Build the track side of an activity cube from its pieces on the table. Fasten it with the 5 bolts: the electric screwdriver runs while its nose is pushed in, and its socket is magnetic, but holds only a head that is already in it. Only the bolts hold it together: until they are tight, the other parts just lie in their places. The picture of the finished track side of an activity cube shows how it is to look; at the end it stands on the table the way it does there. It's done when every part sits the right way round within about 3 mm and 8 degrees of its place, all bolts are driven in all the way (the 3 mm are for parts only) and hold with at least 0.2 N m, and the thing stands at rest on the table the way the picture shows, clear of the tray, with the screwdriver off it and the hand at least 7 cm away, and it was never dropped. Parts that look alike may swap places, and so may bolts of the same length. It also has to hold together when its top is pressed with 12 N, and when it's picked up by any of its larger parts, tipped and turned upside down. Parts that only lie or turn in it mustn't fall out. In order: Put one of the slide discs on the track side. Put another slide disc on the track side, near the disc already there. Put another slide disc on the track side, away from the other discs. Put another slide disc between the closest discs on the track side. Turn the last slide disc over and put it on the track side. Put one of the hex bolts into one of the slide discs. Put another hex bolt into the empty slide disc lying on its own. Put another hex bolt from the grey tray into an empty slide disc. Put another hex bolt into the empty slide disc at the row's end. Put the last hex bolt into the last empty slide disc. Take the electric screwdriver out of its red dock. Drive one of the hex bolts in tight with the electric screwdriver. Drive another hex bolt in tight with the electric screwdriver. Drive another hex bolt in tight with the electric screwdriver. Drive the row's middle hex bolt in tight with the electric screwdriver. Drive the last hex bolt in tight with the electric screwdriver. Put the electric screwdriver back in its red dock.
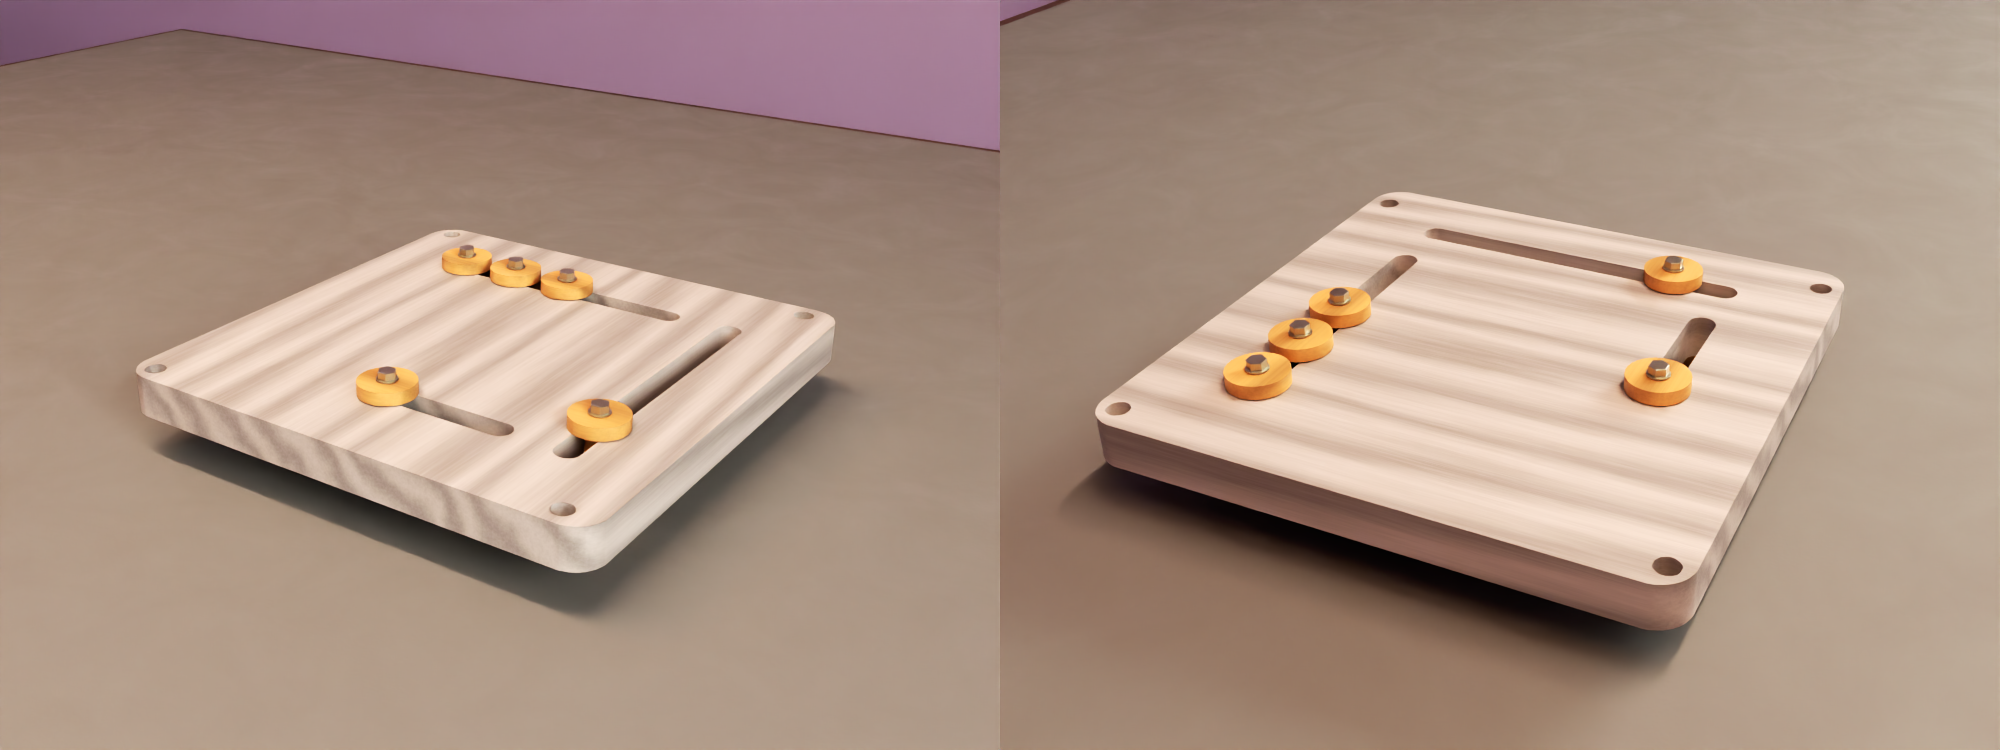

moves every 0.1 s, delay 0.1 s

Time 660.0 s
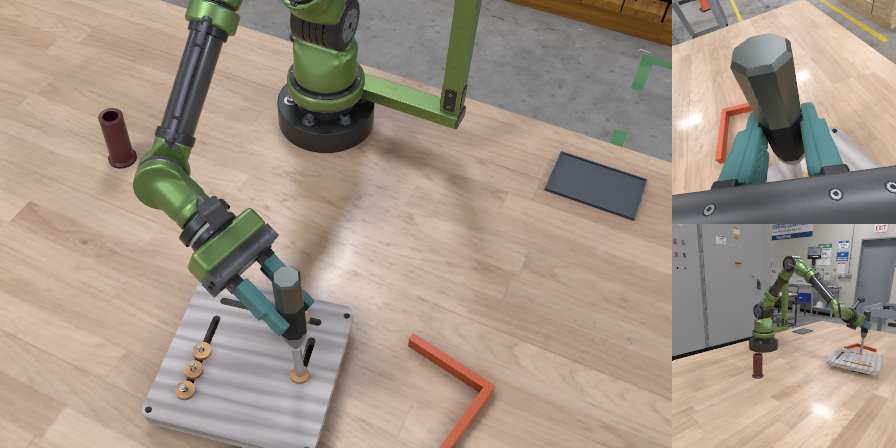C551 R490696373571538441435504424032e476628464

R483502499501500486500
R481504499501500484500
R481505498502501484500
R483506498502501485500
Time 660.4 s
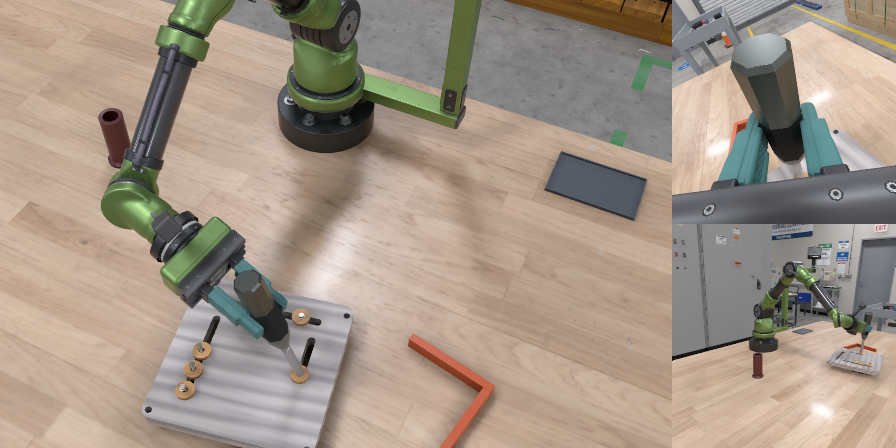C551 R483697372578523442438519424032e468635460

R486506498501500487500
R489505499500500490500
R493504499500500493500
R496501499
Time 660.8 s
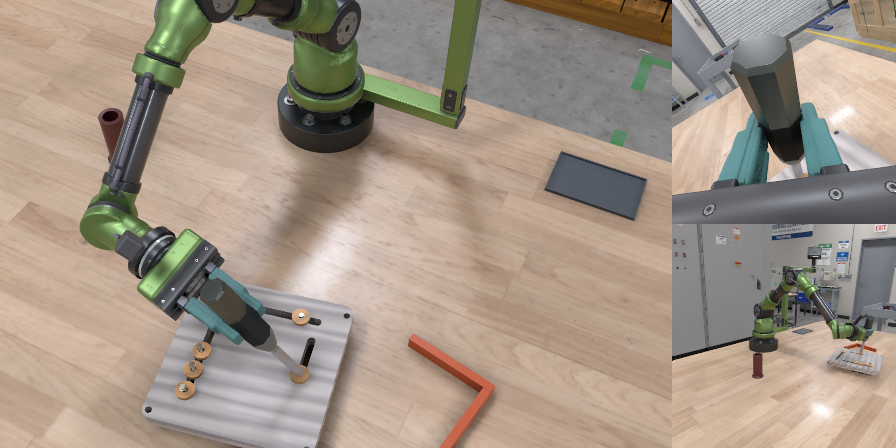C551 R477699372581510442442531425032e460642457

R497498500
R493493499500500503500
R487487498500501506500
R483482497499501508500
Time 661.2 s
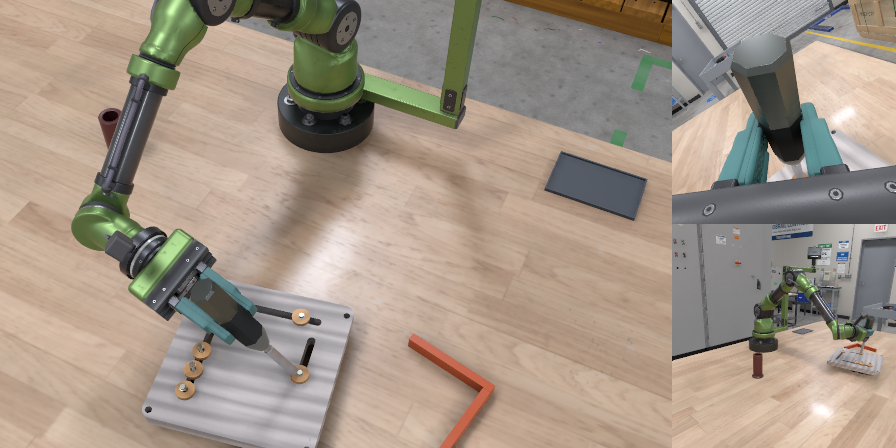C551 R474697371581512442441530425032e459643457

R479481496499501511500
R476482494498500514500
R476486494498500516500
R478492494499500516500
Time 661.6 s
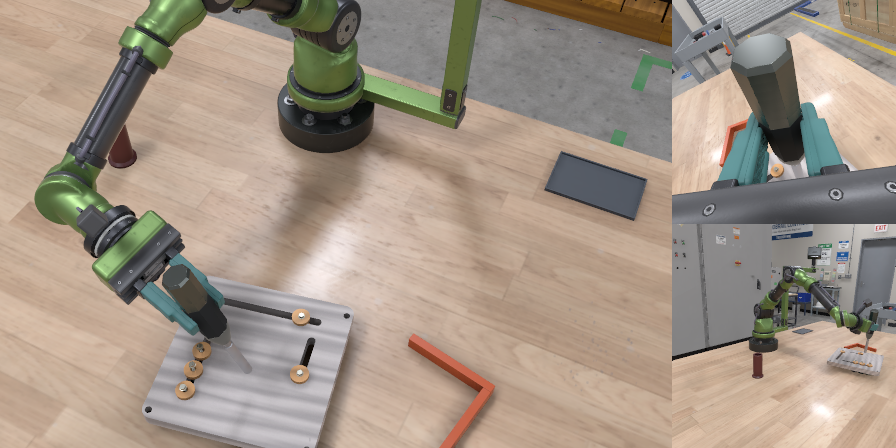C551 R465690369577525441437518425032e461640459

R479498495499500515500
R483503496499500512500
R487505498499500509500
R492505499500500506500
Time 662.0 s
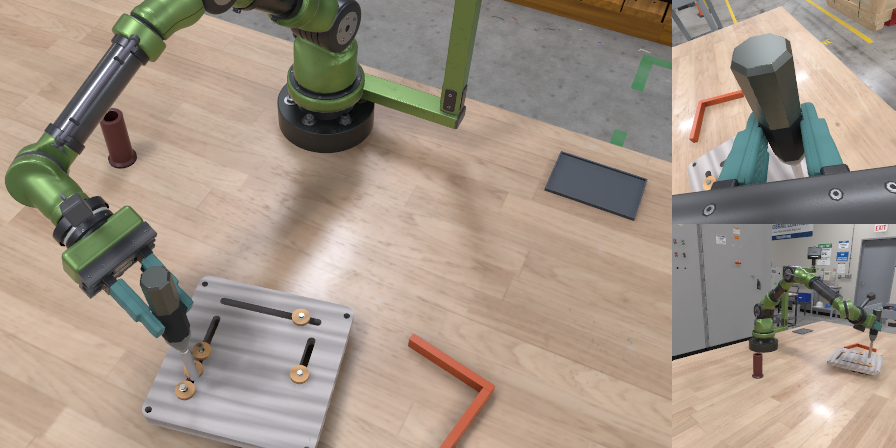C551 R457690367570540441434503425032e461640459

R496505499500500503500
R498503500
hold
R500499500500500500500
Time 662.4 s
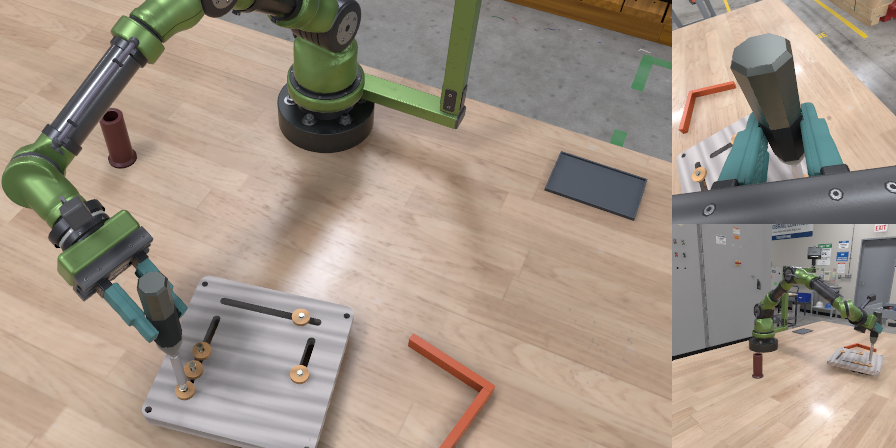C551 R455692367569542441435500424032e461641459

R500499500
hold
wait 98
R500500499
R500501498
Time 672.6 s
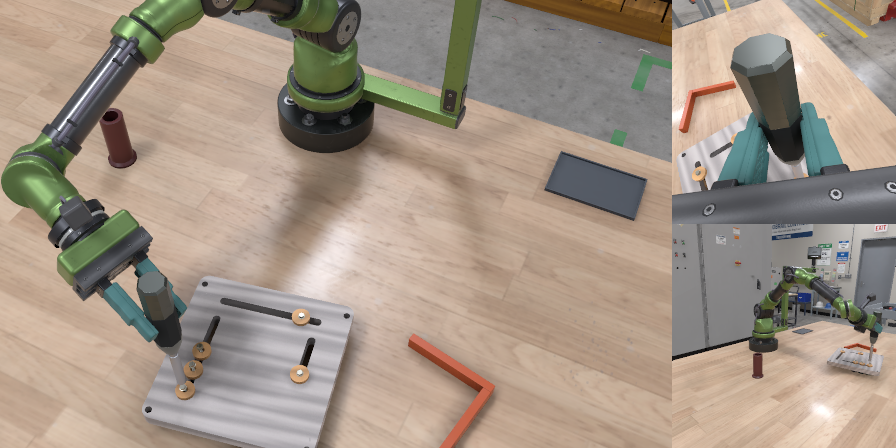C551 R455692367568543441435500424032e461641459

R500502498
R500502498
R500501499
hold
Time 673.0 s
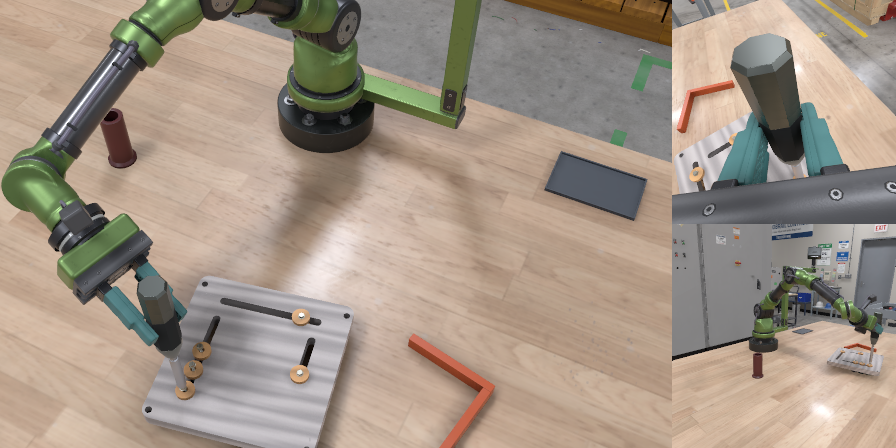C551 R455693366568543441435500424032e461641458

R500500500
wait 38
R500500500
R499501500
R499502501
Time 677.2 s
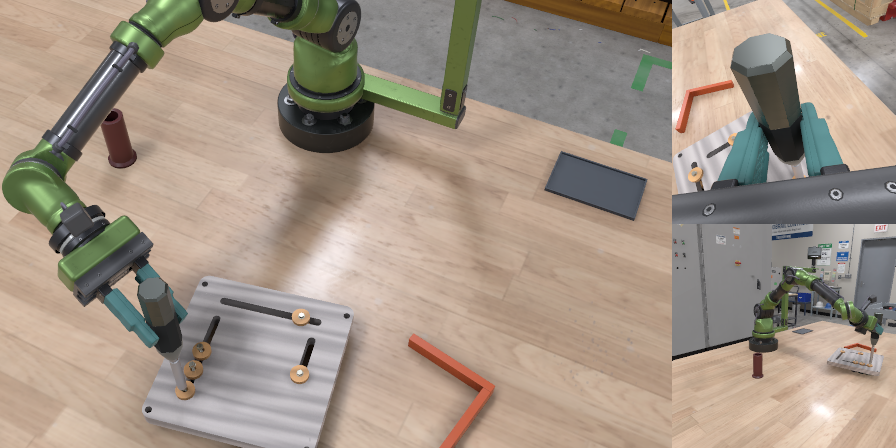C551 R455693366568543441435500424032e461642458

R499502501
hold
hold
hold
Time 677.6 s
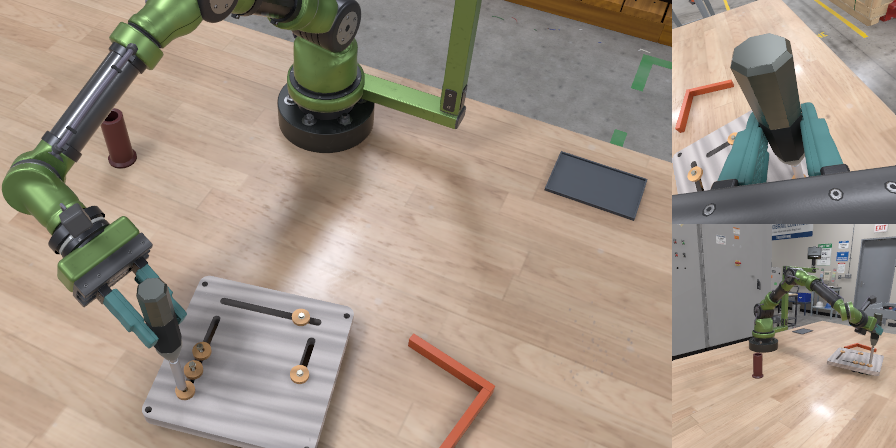C551 R455694366569542441435500424032e460642458

R500502501
hold
R501502501
hold
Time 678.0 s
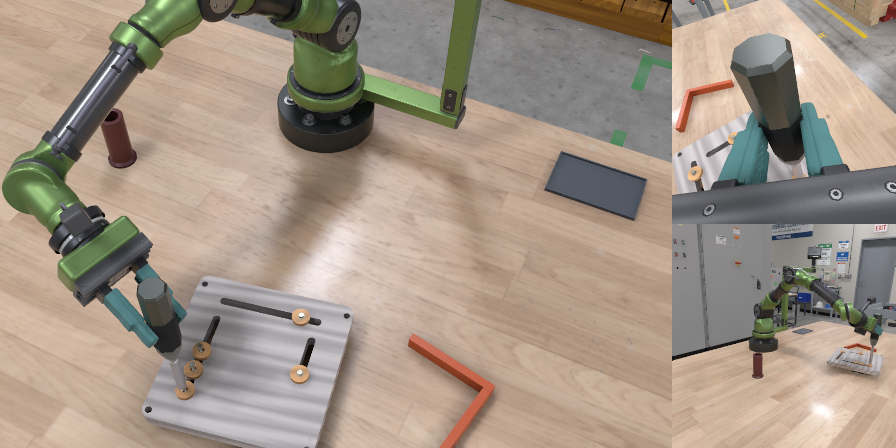C551 R455694367569542441435500424032e460642458

R501501501
hold
hold
hold
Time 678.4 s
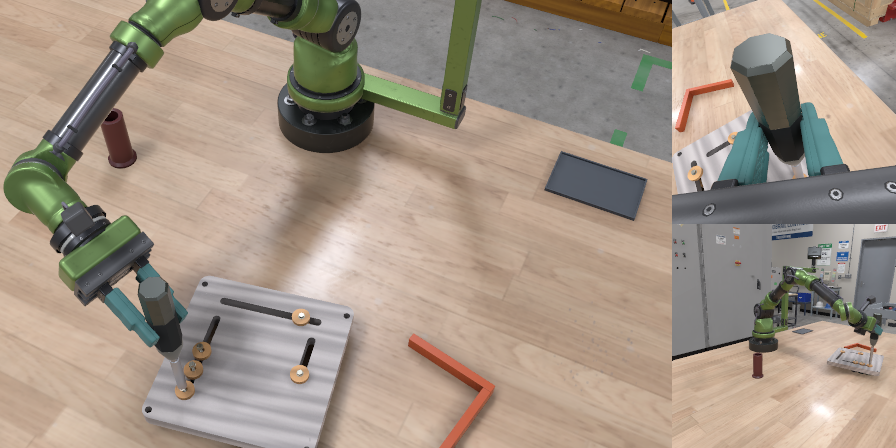C551 R455694367568542441435500424032e460641458

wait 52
R500503501
R501506502
R501506502
R500506501
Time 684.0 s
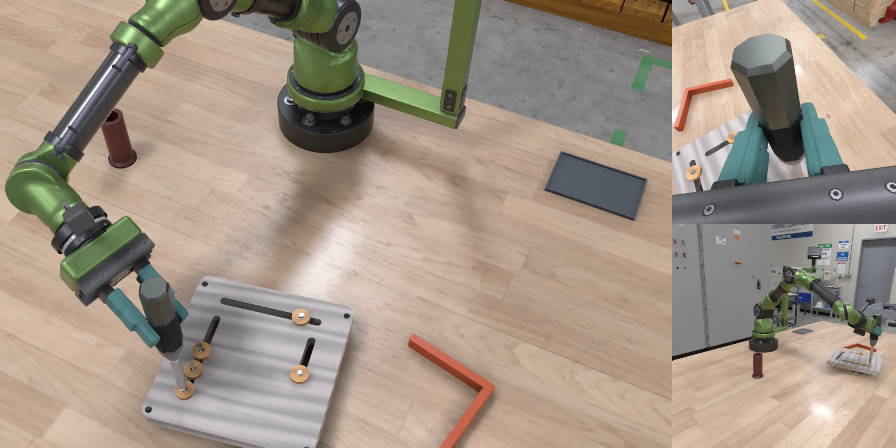C551 R455695367568542440434499424032e460641458

R500505501
hold
hold
R500503500
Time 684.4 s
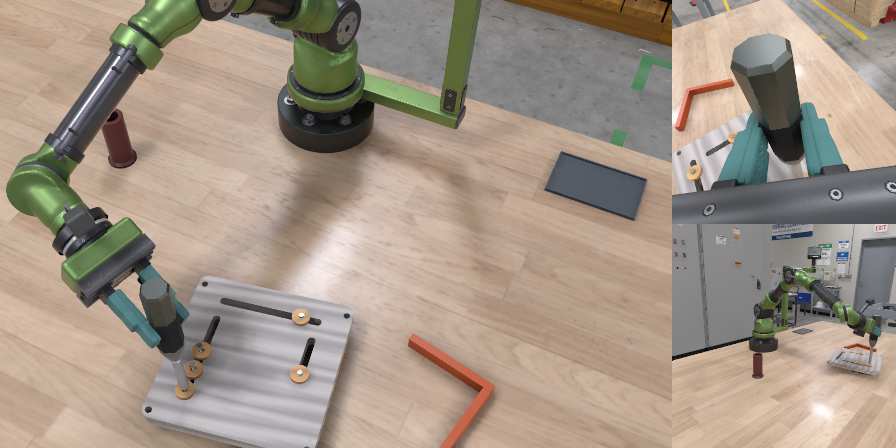C551 R455695367569541440435500424032e460642458

R501501500
R501499500
hold
hold
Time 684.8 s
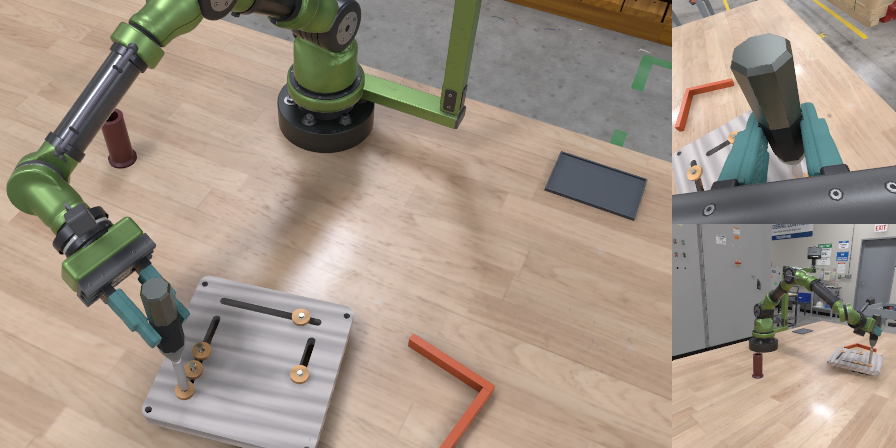C551 R456695367569542440435500424032e460641458

hold
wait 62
R500501501
R500502501
R499504501
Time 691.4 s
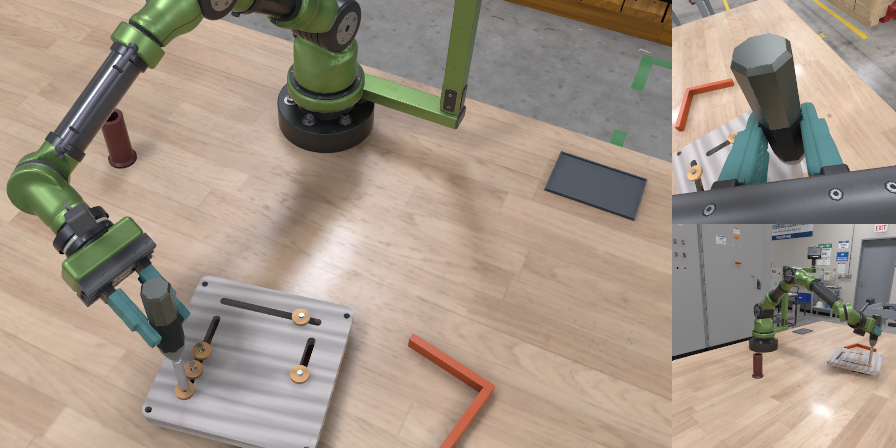C551 R456695367569542440435500424032e460641458

hold
R500503501
R500504501
hold
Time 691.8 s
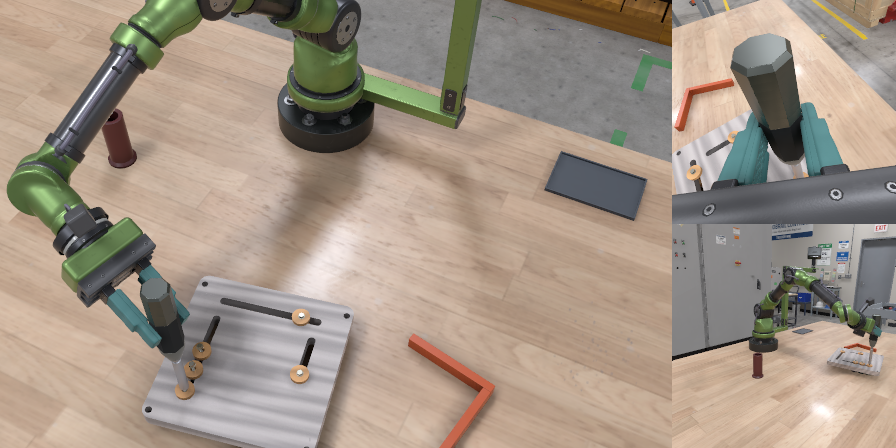C551 R456695367569541440434500424032e460642458

R500504501
R500504501
hold
R500504501
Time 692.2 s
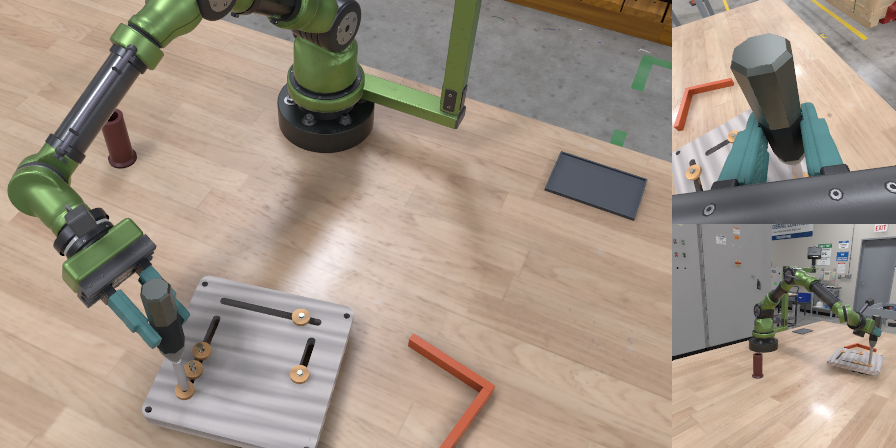C551 R456696367569541440435499424032e460642458

R500505500
hold
hold
R500504501
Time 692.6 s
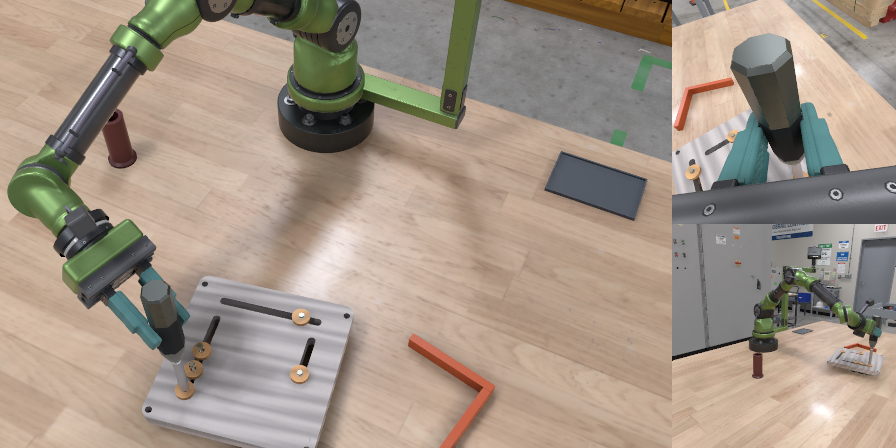C551 R456696367569541440435500424032e460642458

R500505501
hold
hold
R501504501
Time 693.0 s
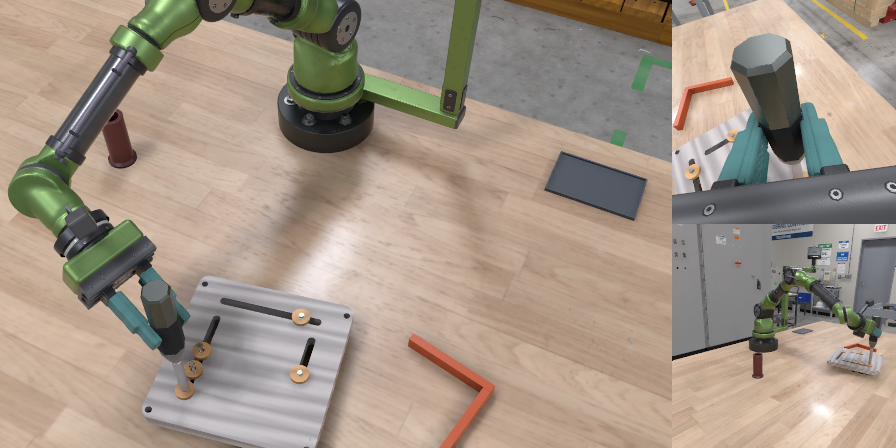C551 R456696367569541440435500424032e460642458

R501505501
hold
R501505501
R502504502
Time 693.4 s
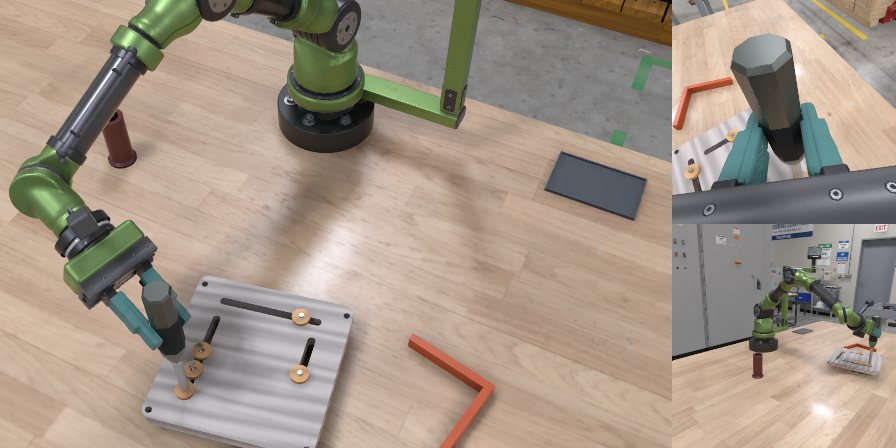C551 R456697367569541440434499424032e460642458

R502504502
R502505501
hold
R502505502
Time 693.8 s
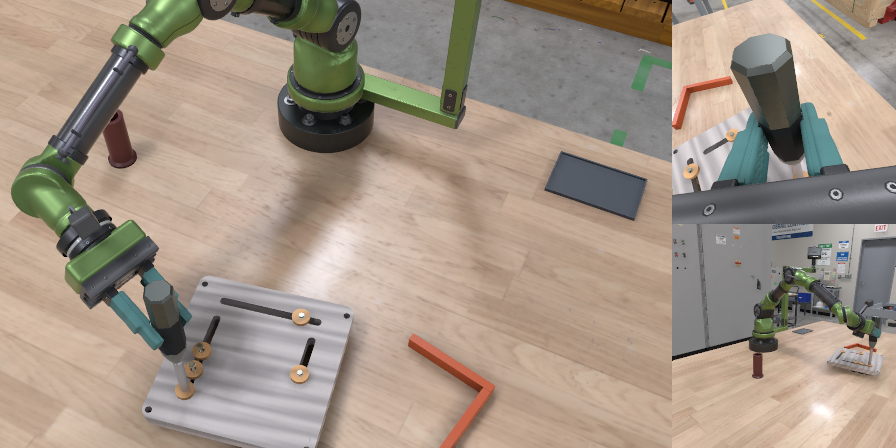C551 R456697367568542440434499425032e460641458

hold
hold
hold
hold
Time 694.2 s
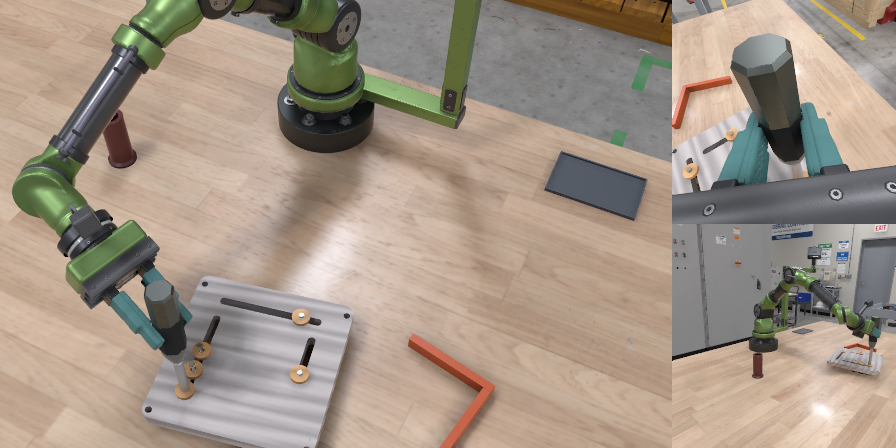C551 R456697368568542440434498424031e460641458

R501505501
R502505501
hold
hold
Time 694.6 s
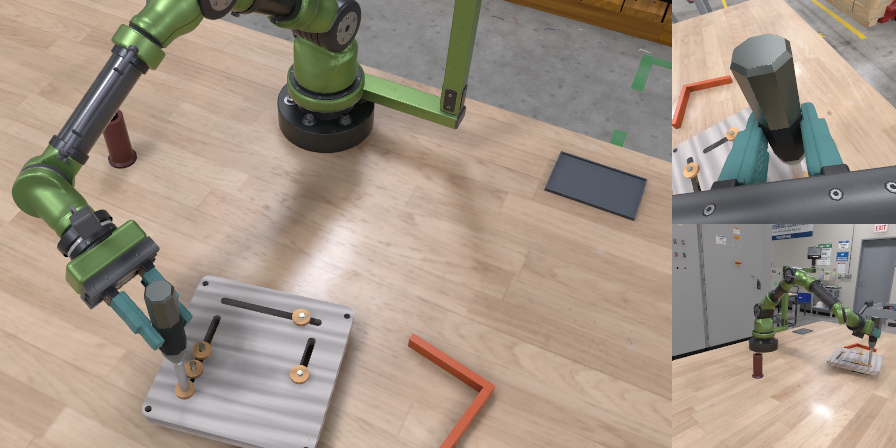C551 R456697368568542440434498425032e460641458

hold
hold
hold
hold
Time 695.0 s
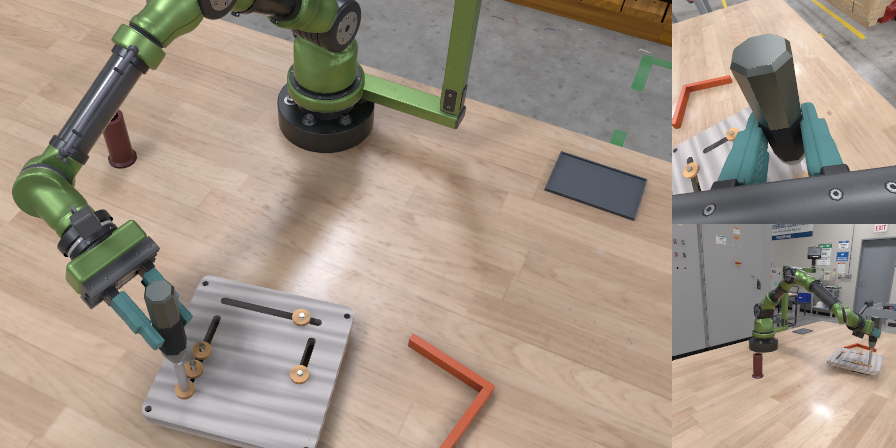C551 R456697368568542440434498425032e460641458

hold
hold
hold
hold
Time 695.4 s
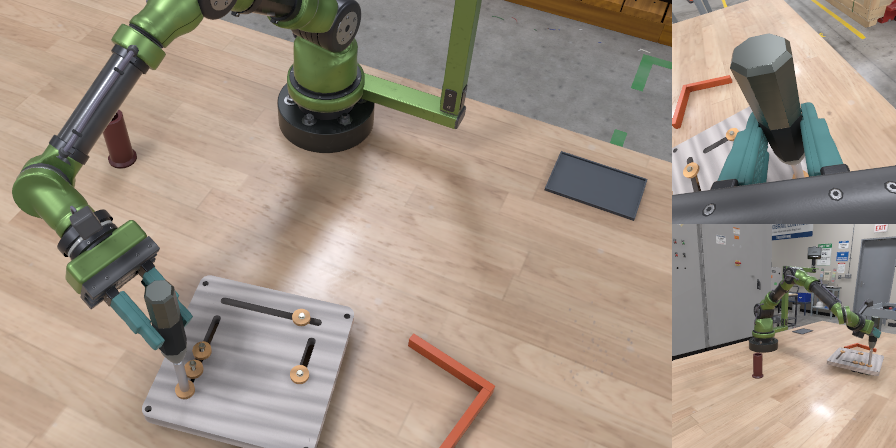C551 R456697368568542440434498425032e460641458

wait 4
Re492502504
hold
hold
hold
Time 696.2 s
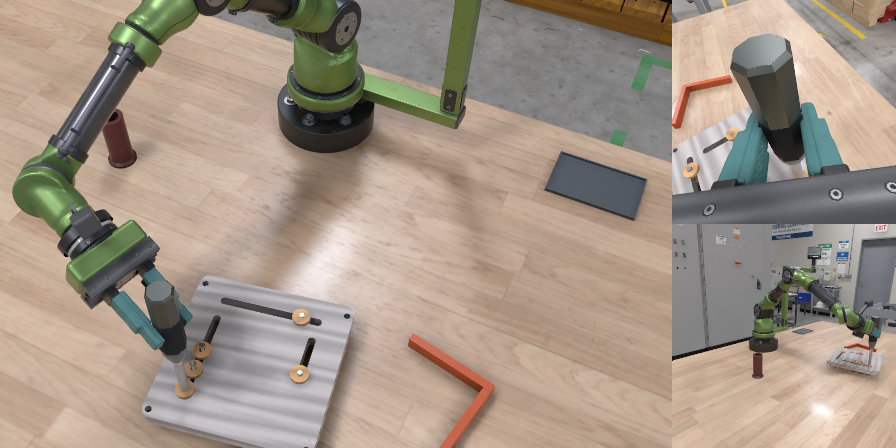C551 R456697368568542440434498425032e458641460

hold
hold
hold
hold
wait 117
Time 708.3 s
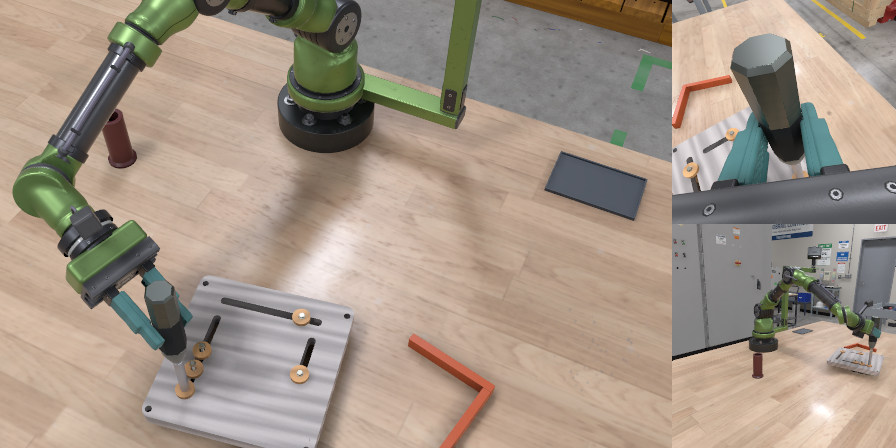C551 R456697368568542440434498425032e458641460

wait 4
R502504501
R501500499
R501498499
R502499501500500501500
R505500504497500503500
R508501507495500505500
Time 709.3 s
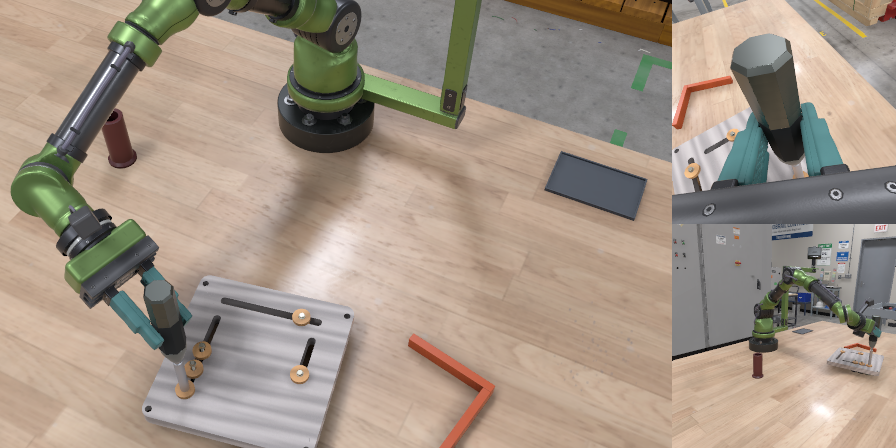C551 R456696368568543440434498425032e459641460

R510502509493500508500
R512502511491499510500
R514503512490499511500
R515504513490499511500
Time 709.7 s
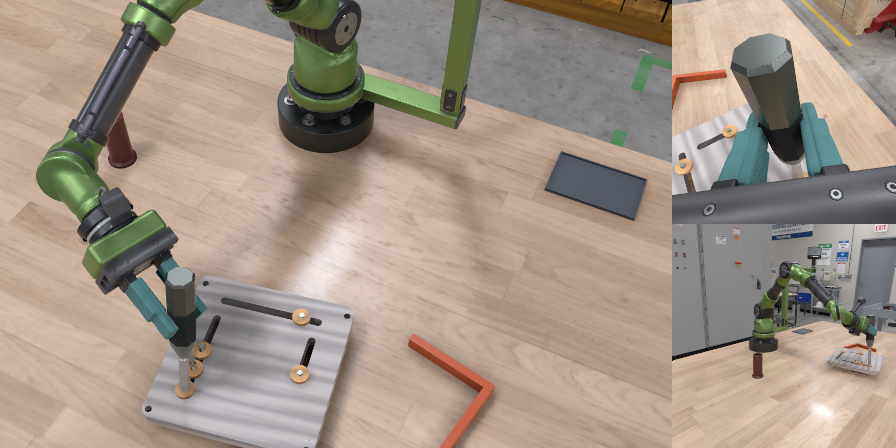C551 R460697371563543435435483426032e462634465

R515506512490499511500
R513506511491499510500
R511505509493499508500
R507504505496499505500
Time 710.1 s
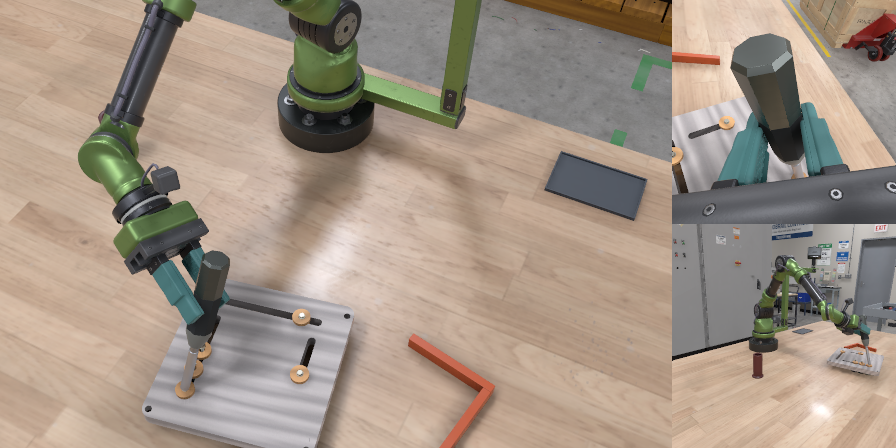C551 R466699377556542428440461430032e466628471

R503501502498500502500
R501498501500500500500
R500494501501500498500
R498489501503500496500
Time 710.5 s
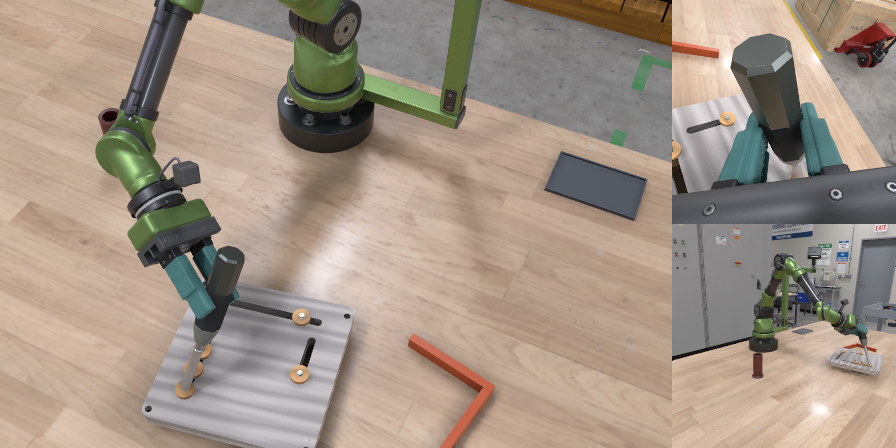C551 R468700378554542427442455432032e467627473

R495486501505500494500
R492486500507500492500
R490487499508500490500
R488488498510500488500
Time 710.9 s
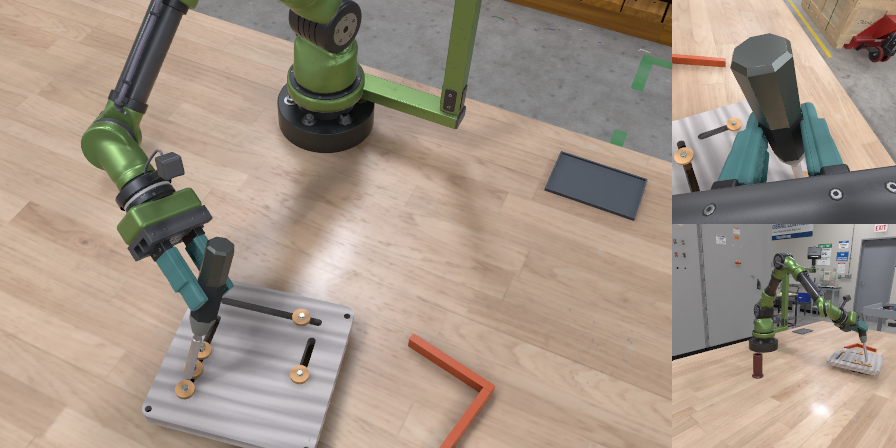C551 R466695379557543430439465429032e467626473

R486490497510500488500
R487493497510500489500
R488496498508500490500
R490498498506500492500
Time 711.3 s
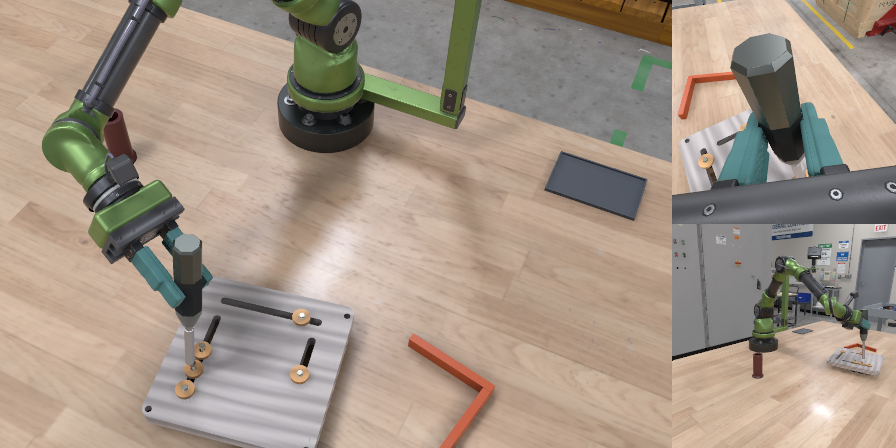C551 R460691378565543437435487425032e464630470

R493500498504500494500
R496501498502500497500
R498502499501500499500
hold
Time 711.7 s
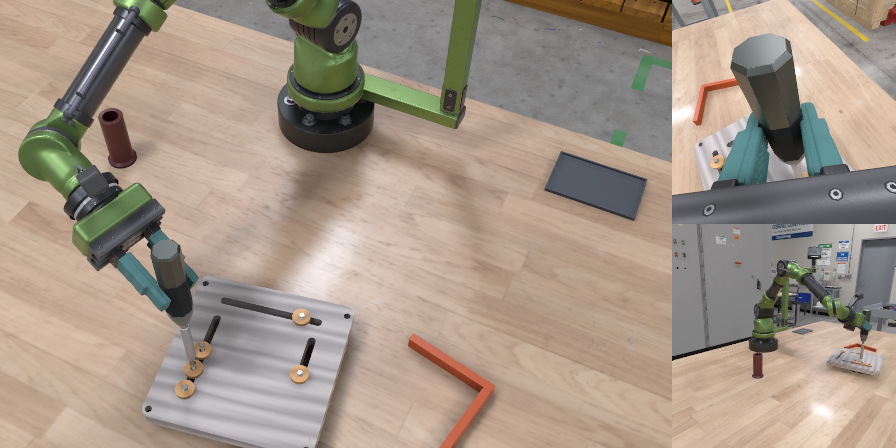C551 R457691377569541440435498424032e460634467

hold
hold
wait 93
R500501498
R500503498
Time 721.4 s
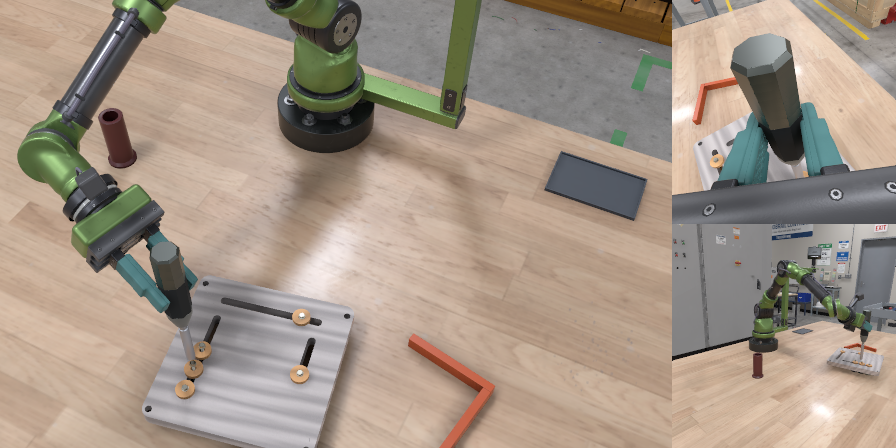C551 R457692377569542440435499424032e460634467

R501503498
R501502499
hold
hold
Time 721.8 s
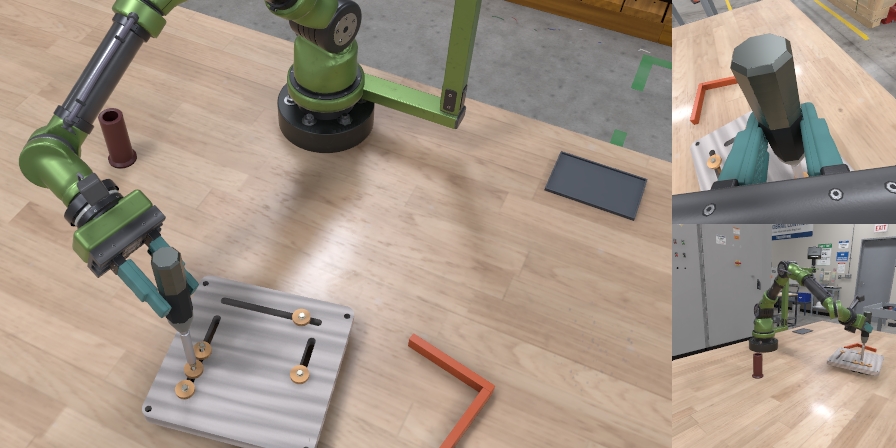C551 R457693376569542440435498424032e460635466

R500500500
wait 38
R500501500
R500502500
R500503501
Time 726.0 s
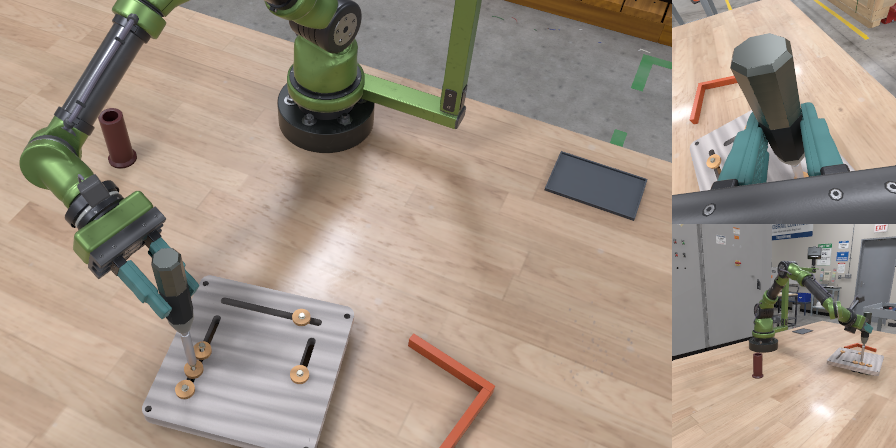C551 R457694376569542440435499424032e460635466

R499502501
hold
hold
R500503500
R500503499
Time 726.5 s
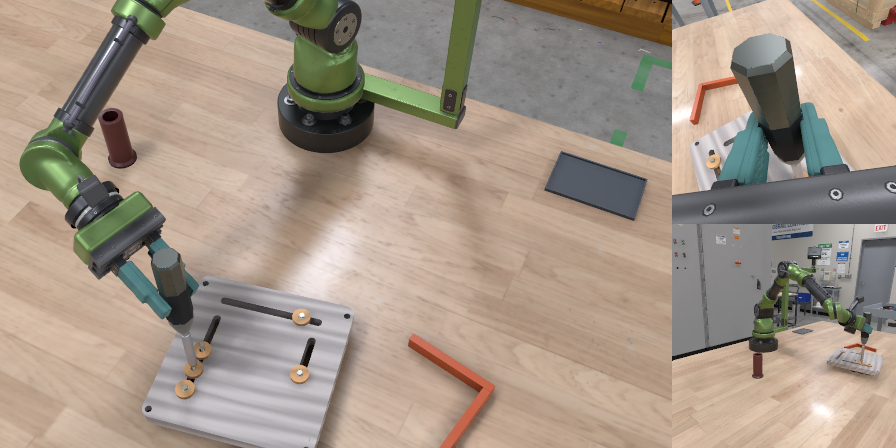C551 R457694376569541440435499424032e460635466

hold
R500502499
R501500498
hold
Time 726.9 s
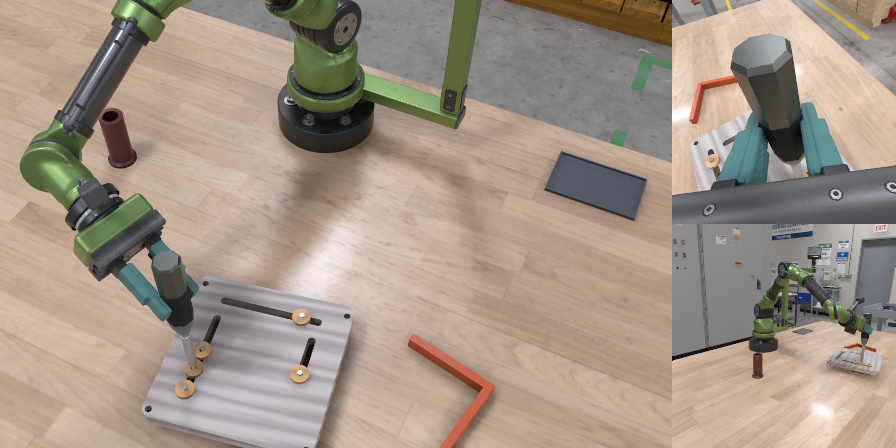C551 R457694376569541440435499424032e459635465

R500500499
hold
hold
hold
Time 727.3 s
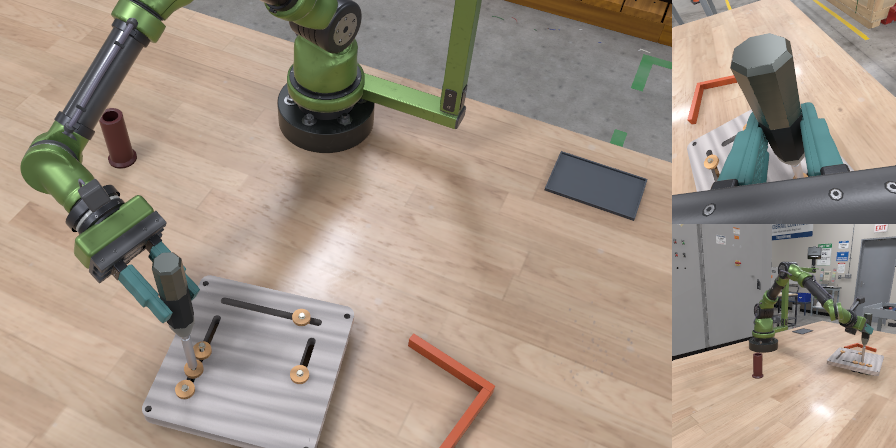C551 R458695375569541440435498424032e460636465

hold
hold
hold
hold
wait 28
